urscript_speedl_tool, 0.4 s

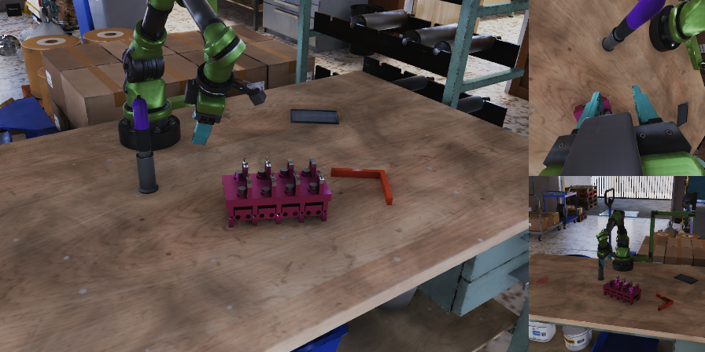R -123 436 970, -27 87 41, -6 -44 90, 56. Camera 631, 1 49 87, 100 -2 0

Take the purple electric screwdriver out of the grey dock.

speedl(in_tool([0.069, 0.074, 0.048, 0.25, 0.69, 0.65]), a=5)
rq_move(104)
